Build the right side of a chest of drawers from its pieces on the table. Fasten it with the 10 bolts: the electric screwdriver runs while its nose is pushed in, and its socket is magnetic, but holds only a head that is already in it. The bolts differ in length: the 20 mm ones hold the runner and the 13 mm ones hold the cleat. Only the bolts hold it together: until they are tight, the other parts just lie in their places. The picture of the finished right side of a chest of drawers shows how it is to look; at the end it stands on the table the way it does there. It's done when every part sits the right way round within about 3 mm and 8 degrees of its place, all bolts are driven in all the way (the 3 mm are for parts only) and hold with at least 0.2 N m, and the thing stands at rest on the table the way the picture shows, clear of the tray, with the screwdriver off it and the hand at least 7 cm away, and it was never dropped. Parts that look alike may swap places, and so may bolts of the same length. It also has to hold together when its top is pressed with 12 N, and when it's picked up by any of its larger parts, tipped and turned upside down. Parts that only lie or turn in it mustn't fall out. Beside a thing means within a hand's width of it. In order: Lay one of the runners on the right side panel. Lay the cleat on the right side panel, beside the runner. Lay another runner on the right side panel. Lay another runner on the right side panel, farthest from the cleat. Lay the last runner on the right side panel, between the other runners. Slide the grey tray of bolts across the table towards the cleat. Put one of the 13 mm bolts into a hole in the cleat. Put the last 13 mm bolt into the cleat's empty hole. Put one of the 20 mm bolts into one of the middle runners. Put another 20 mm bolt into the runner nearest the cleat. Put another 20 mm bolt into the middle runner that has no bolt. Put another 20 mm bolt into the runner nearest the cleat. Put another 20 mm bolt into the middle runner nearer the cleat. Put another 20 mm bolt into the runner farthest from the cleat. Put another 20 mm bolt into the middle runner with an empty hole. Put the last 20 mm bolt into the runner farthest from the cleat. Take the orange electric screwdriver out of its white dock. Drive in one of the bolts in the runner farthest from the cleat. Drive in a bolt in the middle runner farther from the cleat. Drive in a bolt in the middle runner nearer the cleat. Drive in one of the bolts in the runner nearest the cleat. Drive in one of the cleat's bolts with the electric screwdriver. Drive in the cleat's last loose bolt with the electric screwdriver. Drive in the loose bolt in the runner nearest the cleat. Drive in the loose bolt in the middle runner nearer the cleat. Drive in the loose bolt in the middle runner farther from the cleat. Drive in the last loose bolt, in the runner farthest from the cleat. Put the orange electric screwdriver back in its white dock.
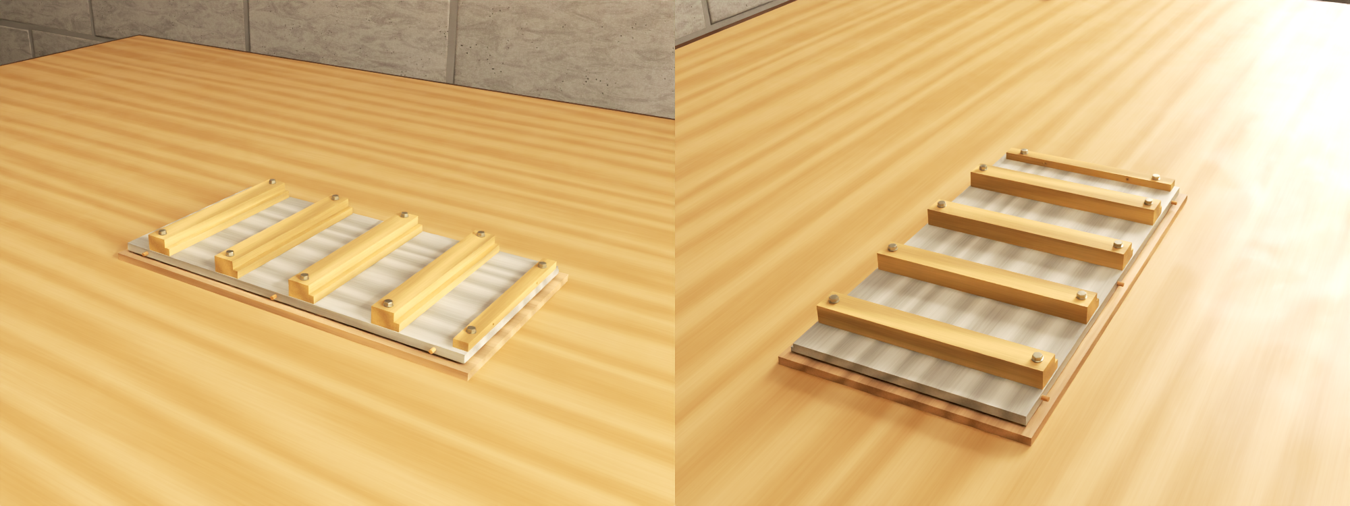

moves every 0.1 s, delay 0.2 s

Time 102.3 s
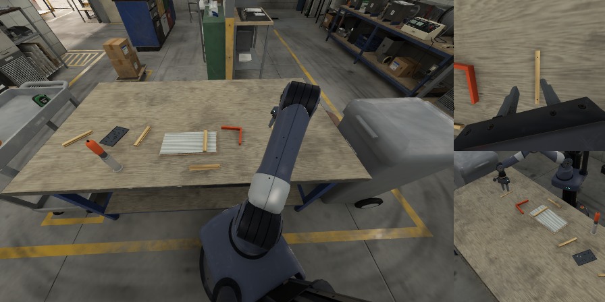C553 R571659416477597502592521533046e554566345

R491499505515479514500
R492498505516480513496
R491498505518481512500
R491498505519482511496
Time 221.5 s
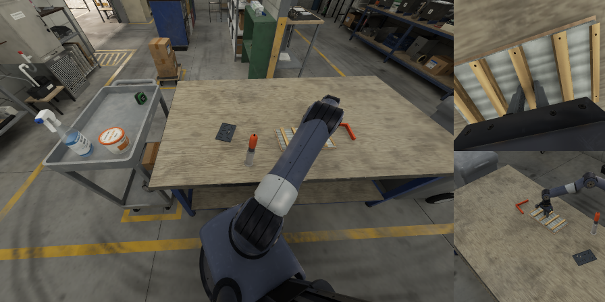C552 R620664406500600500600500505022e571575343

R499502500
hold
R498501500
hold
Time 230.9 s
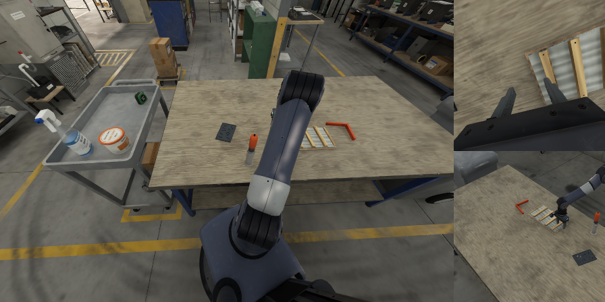C552 R568651410500600500600500497065e544551341

R449496505500503500500
R448496504500503501506
R447497505500503501500
R449500506500503500505
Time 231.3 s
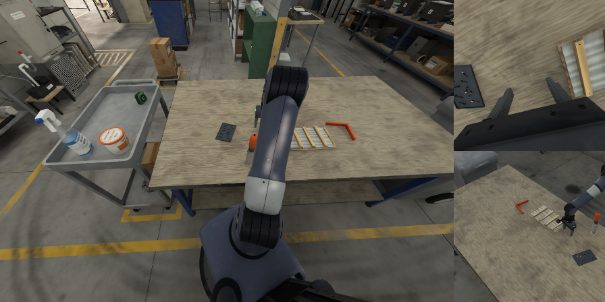C552 R546649413500600500600500493076e534548341

R450500506500503500500
R449499505500503501505
R447498504500503501500
R446498503500502500505
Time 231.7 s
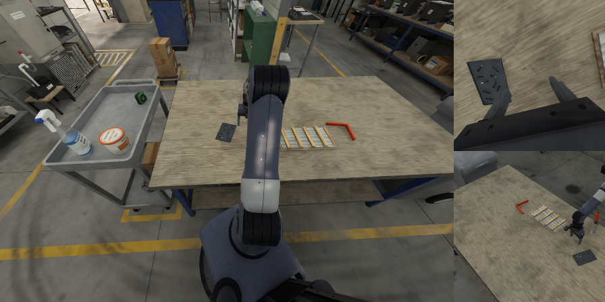C552 R524649416500600500599500488086e523547342

R447499503500502500500
R448501503500503501506
R450502504500503501500
R449501505501502500505
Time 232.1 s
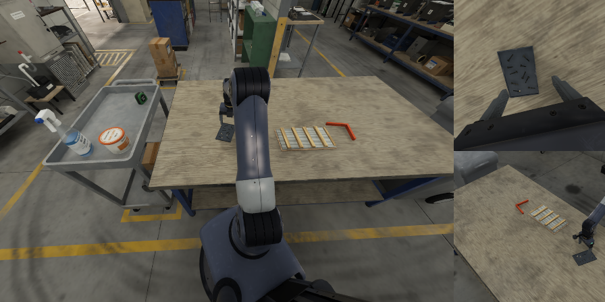C553 R503651415500600500599500485097e515552341

R446501503500502500500
R448500502500502501504
R452501502500502501500
R457501501
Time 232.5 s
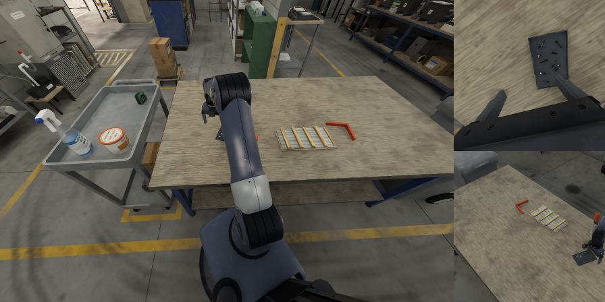C553 R480652417501600500598499481107e504557343

R467501501500501500500
R479500502
R490500501
R498499500501500501500
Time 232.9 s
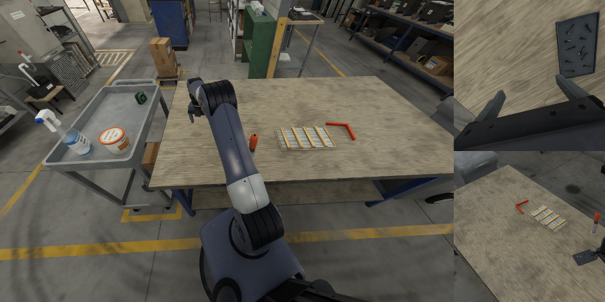C553 R463653418501600500598499479108e494563345

hold
hold
hold
hold
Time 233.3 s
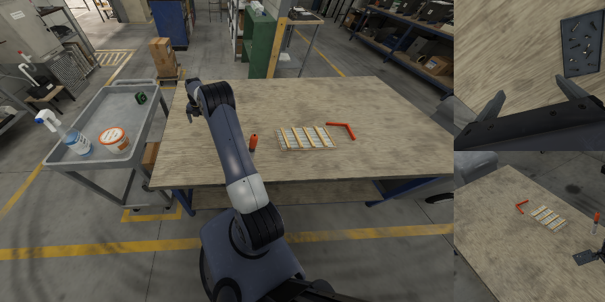C553 R462653418500600500598500479108e493564345

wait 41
B498494500
B492482500
B486468500
B482457499
B479450499
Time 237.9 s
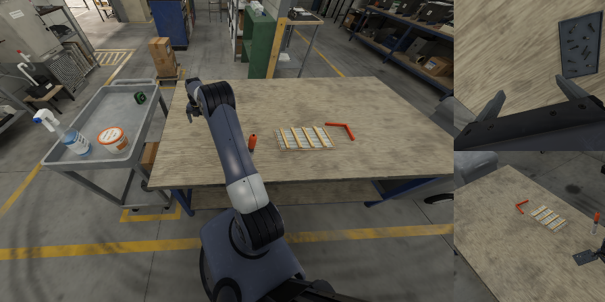C552 R461650421500600500598500478108e493561348

B478449499
B480453499
B483461499
B488472500
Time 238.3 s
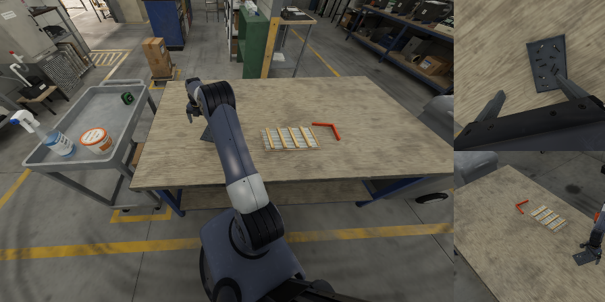C552 R466653417500600500597500478108e496565344

B494486500
hold
hold
hold
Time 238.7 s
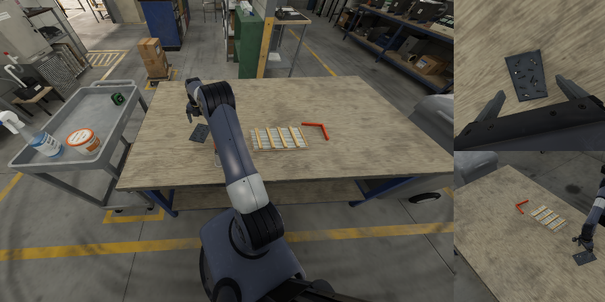C553 R458652419500600500598500479108e489564345

hold
hold
hold
hold
hold
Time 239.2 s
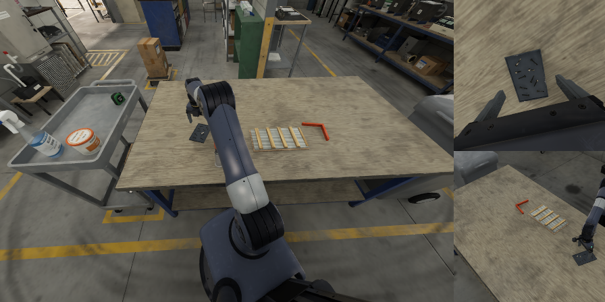C553 R458653418500600500598500479108e490564345

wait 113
R499504498500501500500
R498511497500502500500
R497520495500504500500
R497528493500505500500
R498529494500504500500
R499523497500502500500
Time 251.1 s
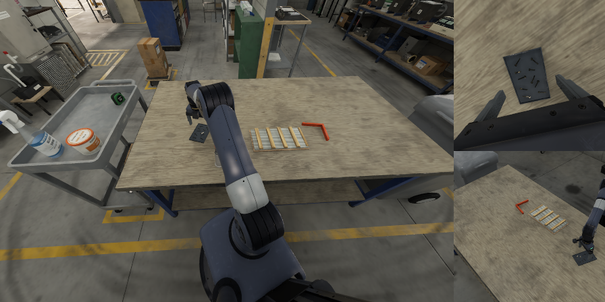C553 R457657418500600500597500475108e489565346

R499516499
R500511500
R500506500
hold
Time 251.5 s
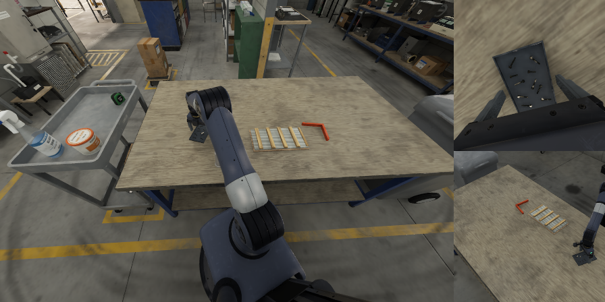C553 R456668416500600500596500472108e487569348

hold
R501499500
hold
hold
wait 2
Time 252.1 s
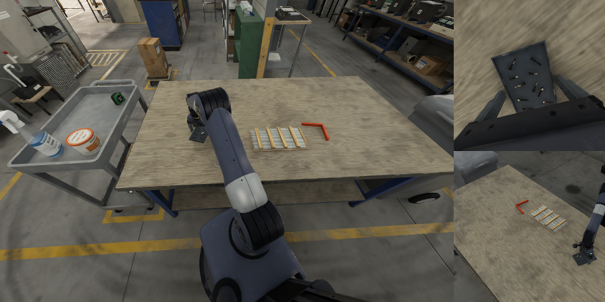C553 R456670416500600500596500472108e487571348

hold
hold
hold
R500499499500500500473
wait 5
